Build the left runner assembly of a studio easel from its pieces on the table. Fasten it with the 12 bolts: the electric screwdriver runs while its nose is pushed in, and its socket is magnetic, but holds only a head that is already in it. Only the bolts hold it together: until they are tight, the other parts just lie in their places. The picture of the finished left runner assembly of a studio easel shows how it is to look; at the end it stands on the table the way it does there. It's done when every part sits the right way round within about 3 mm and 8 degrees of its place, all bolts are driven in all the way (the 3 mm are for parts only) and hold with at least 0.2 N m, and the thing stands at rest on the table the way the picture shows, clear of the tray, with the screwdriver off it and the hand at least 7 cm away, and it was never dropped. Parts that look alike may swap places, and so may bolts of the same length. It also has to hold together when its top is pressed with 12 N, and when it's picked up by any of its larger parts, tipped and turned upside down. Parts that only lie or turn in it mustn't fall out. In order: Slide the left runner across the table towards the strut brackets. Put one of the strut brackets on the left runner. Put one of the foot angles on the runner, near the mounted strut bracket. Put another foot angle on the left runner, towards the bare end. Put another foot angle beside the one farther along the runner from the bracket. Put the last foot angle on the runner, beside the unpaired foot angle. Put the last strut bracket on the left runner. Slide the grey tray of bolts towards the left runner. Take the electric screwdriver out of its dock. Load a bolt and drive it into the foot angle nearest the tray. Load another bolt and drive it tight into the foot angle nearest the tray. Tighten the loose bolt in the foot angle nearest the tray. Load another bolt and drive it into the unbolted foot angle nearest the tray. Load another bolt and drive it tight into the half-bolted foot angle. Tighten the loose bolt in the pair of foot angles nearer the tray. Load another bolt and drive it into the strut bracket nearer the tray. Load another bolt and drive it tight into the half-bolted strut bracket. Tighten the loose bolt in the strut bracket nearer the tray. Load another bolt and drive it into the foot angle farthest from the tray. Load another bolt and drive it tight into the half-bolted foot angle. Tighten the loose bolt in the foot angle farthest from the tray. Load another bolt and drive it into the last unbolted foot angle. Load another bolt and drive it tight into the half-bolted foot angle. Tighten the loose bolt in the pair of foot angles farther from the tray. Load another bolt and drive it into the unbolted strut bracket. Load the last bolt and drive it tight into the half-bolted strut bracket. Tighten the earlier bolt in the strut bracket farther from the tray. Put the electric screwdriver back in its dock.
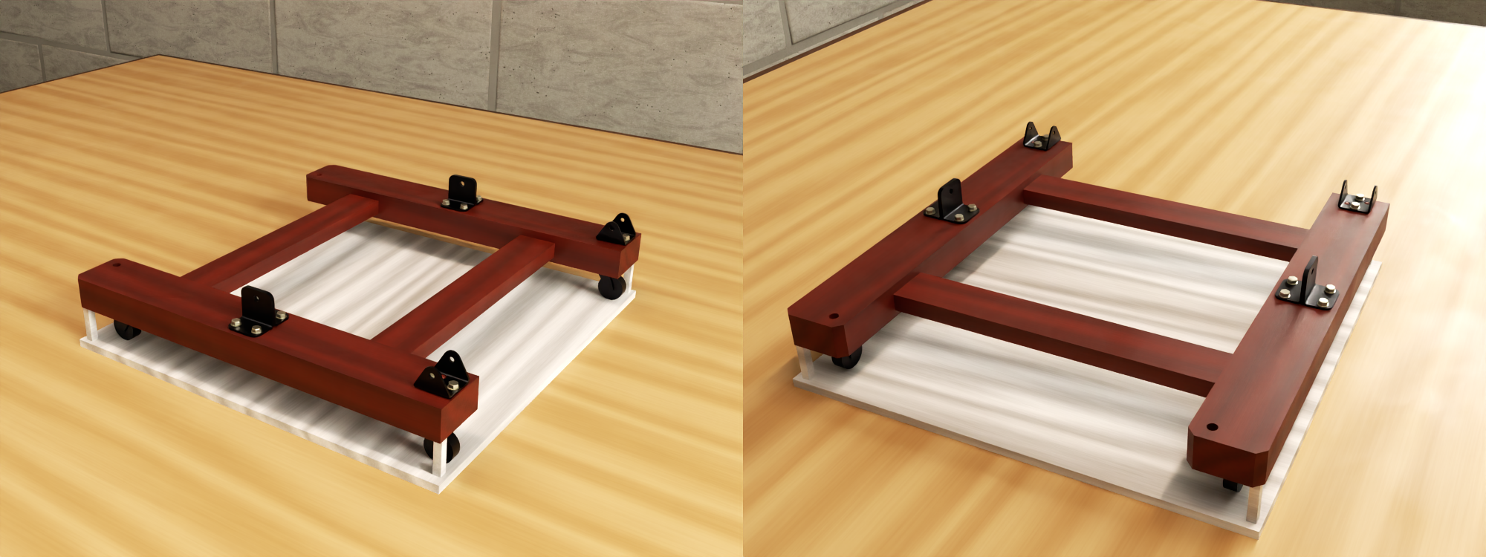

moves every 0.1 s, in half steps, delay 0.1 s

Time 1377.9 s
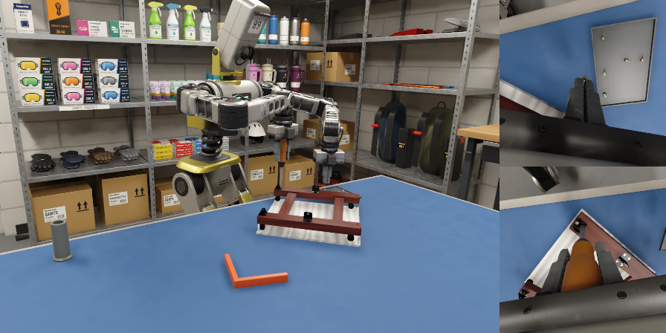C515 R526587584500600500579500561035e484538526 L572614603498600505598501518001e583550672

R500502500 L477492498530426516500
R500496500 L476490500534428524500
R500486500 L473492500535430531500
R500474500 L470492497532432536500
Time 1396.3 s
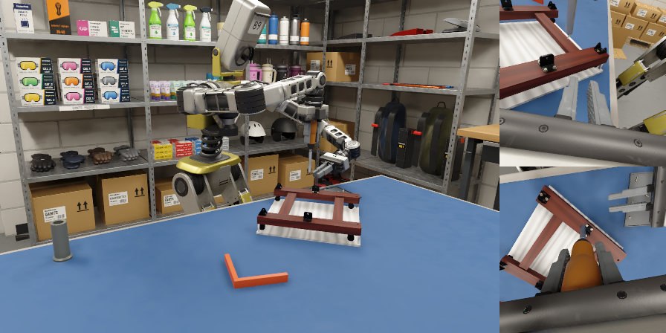C515 R552570579500600501579500561035e495528535 L562606600424540449445501583014e576567692

R484506403 L575540543537522433500
R485504401 L577538542537522430500
R488504399 L580536539533522429505e515456484
R488504399 L577530539527520431500
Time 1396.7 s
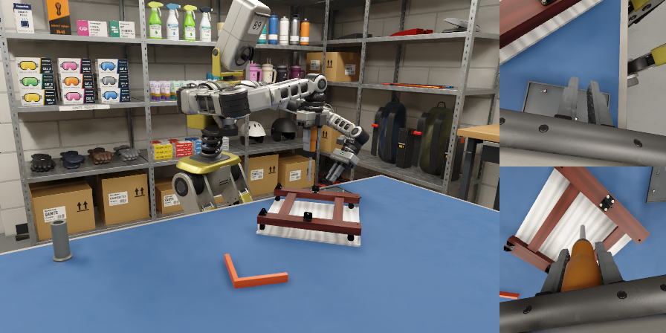C515 R548571557500600501579500561035e484530526 L579614609450583477459501591014e581556688

R488504399 L570524535523518438500
R487504400 L555518526518516450497
R486504398 L537510518511512467500
R487506400 L519506510505506482500
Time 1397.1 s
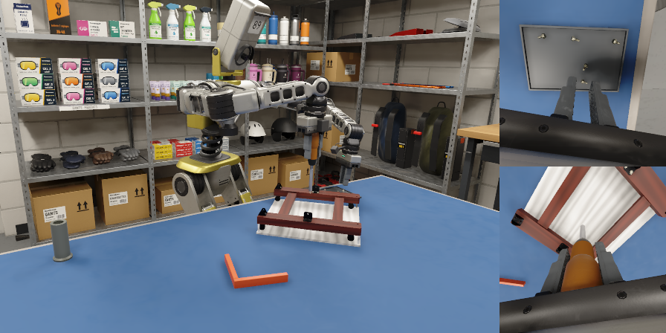C515 R545572534500600501579500561035e475531521 L594620616492600497473500596016e582551686

R488508407
R490510421 L502500499502500499500
R493512437
R494512460
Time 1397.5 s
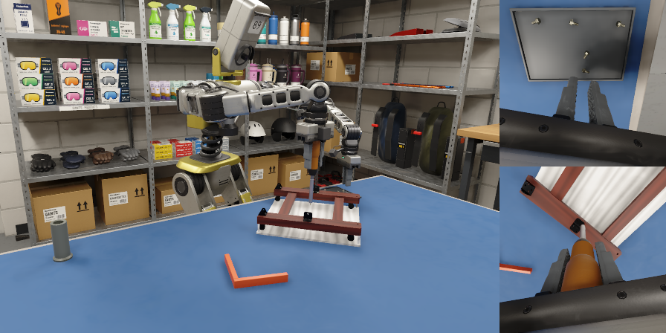C515 R542575514500600501579500561035e471531519 L597621617500600500476500597016e582550686

R496510483
R499504496 L498500501
hold
hold
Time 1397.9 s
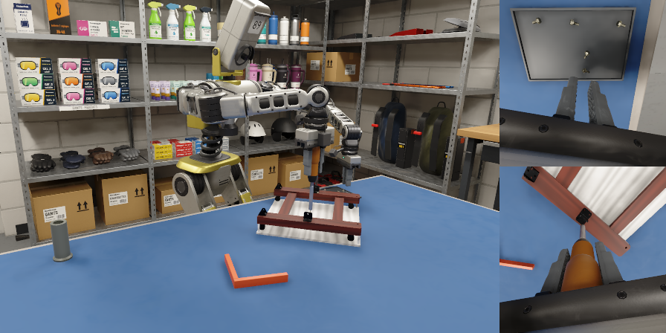C515 R541577508500600500579500561035e471532519 L597621617500600500476500597016e583550686

hold
hold
R500498500
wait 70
L497502500
L494506500
L490514498
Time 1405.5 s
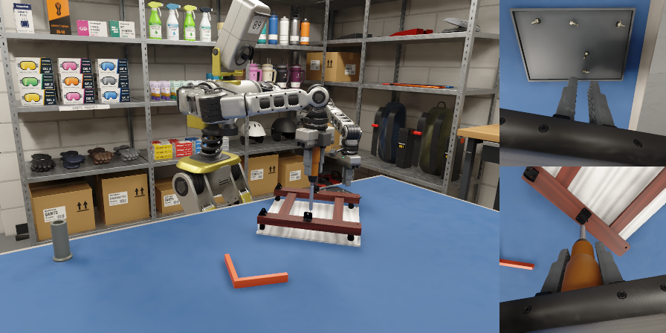C515 R541577508500600500579500561035e471532519 L597621617500600500475500597016e582550686

L486522499
L486524499
L490524498499500498500
L494518500
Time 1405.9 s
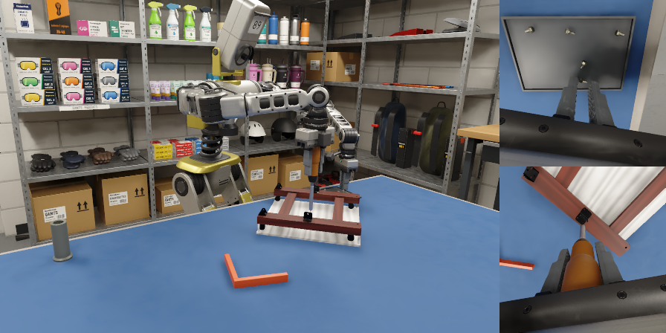C515 R541577508500600500579500561035e471532519 L594625617500600500475499597016e582552686

L497512500
L499506498
hold
L500502500500500500497
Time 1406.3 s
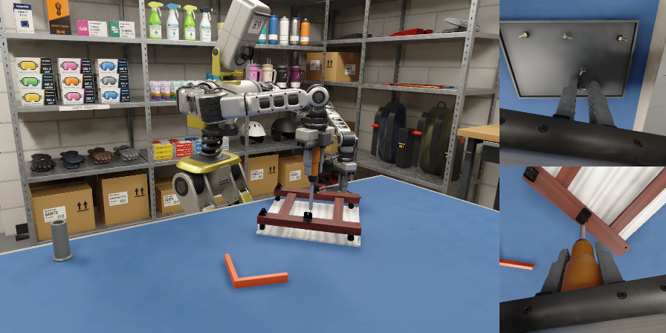C515 R541577508500600500579500561035e471532519 L593628617500600500475500597016e582554686

L500502500500500500508
L500502500500500500497
hold
L498502501500500500497
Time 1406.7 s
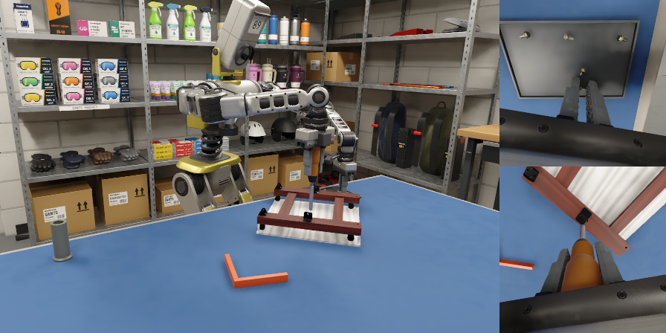C515 R541577508500600500579500561035e471532519 L593628617500600500476500597011e582554685

hold
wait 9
L500498500
L500494500
L500490494
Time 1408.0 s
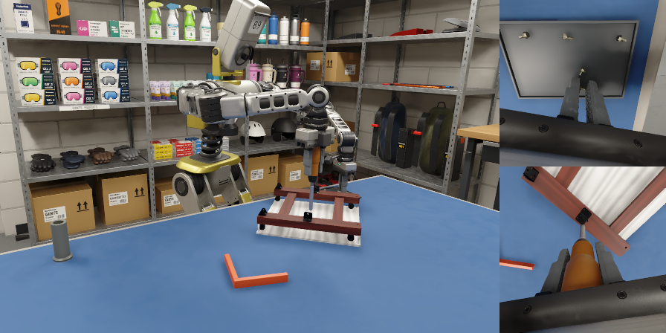C515 R541577508500600500579500561035e471532519 L593628617500600500476500597010e582554686

L501486486
L499488474
L499492466
L499500466
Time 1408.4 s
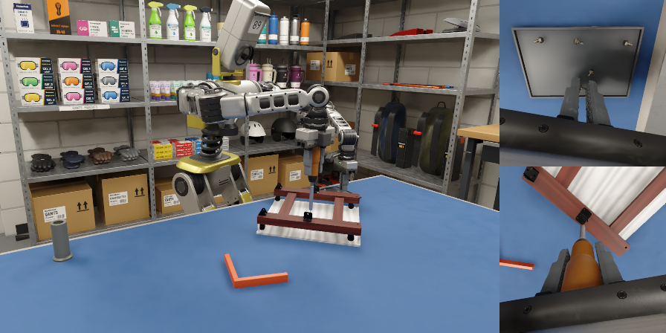C515 R541577508500600500579500561035e471532519 L593625613500600500475500597010e582553683

L499506472
L499510480498500501500
L499510490e502500487
L500510497
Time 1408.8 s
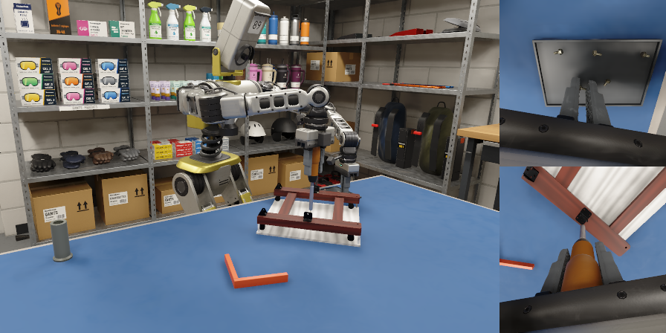C515 R541577508500600500579500561035e471532519 L593626607500600500475500597010e582555677

L500506500
hold
L498502501500500500507
hold
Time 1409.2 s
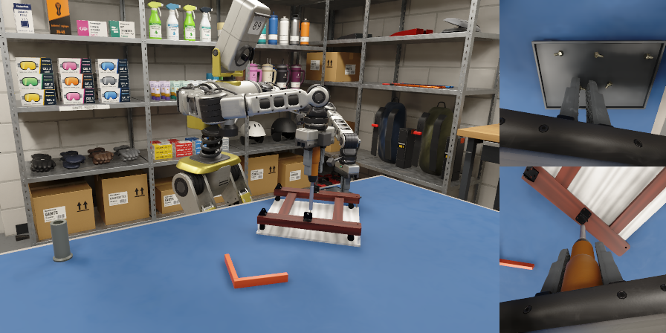C515 R541577508500600500579500561035e471532519 L593628607500600500475500597010e582554676

hold
hold
hold
L500500500
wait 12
L500498500
L500492500500498500500
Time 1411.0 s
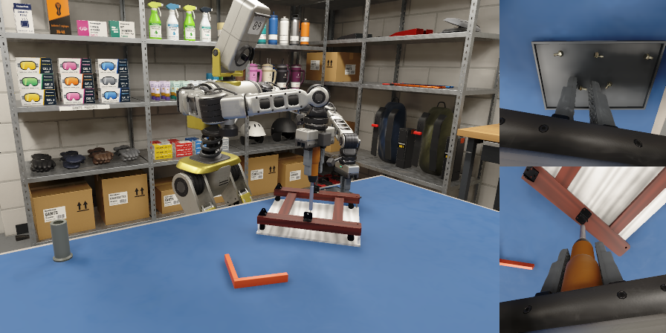C515 R541577508500600500579500561035e471532519 L593628607500600500475500597017e582554676

L498486501500490500500
L500484503500480500503
L503484503501462502500
L503486503501444502493
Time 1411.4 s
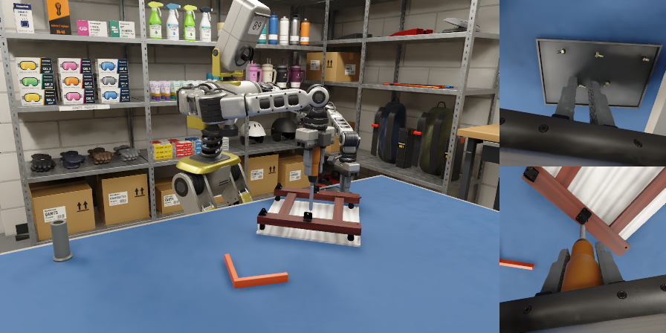C515 R541577508500600500579500561035e471532519 L593625607500600500468500595020e582554677

L501490504500432500500
L501492507502426499500e499498508
L501492507500422500500
L502492506500420500497
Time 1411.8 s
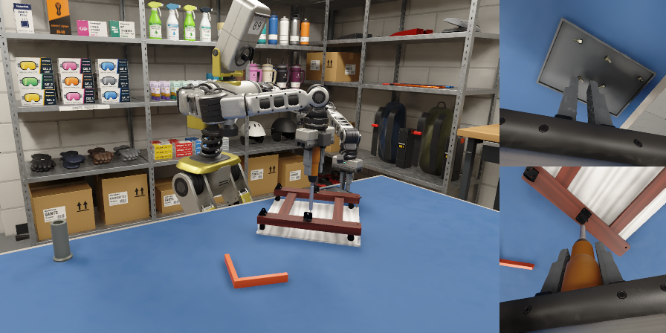C515 R541577508500600500579500561035e471532519 L593623608500600500427499568013e582554678

L502494506500424500507
L501494504500434500500
L501496504500450500500e500496503
L500496503500466500500e494518502
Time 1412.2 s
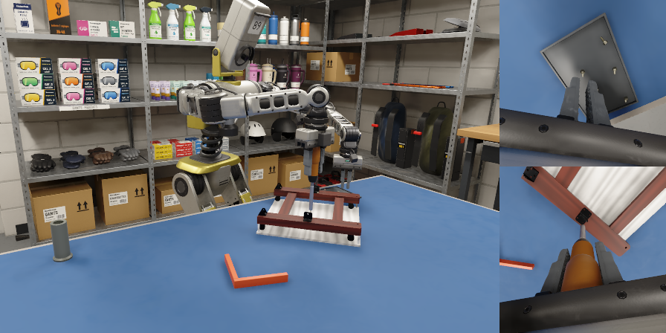C515 R541577508500600500579500561035e471532519 L594621609499600500402499518010e582555680

L501498502500482500500e489536502
L498502501500494500500
hold
L500500500
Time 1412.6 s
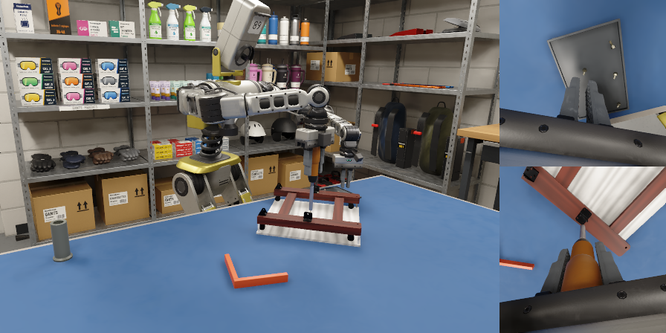C515 R541577508500600500579500561035e471532519 L594621610499600500400499501010e581559681

hold
hold
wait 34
R500500500
R500508500 L500504500502496499500e493522498
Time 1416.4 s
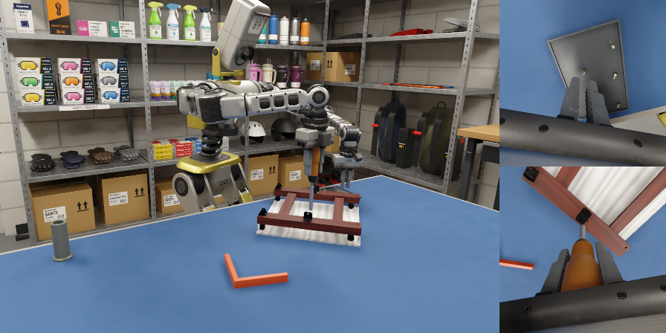C515 R541577508500600500579500561035e471532519 L594621610500600500400500502010e581559681

R501516502 L500512500502494499500e485538498
R501524502 L499520498500492500500e480544496
R501524502 L500524500500492500500e480542496
R498518501 L498526501500494500500
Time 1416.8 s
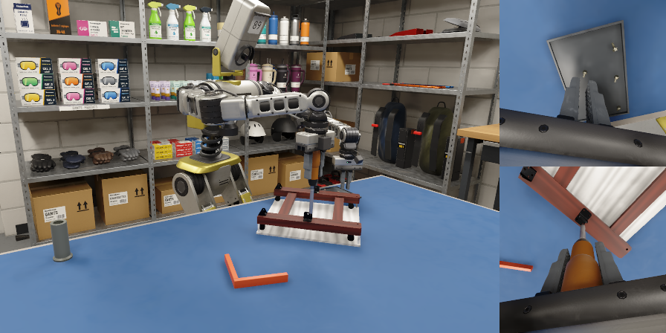C515 R542581508500600500579500561035e471534519 L594623610500600500400500498010e578565680

R498510501 L500520500500496500500
R497506500 L500512500
L500508500
R499502498
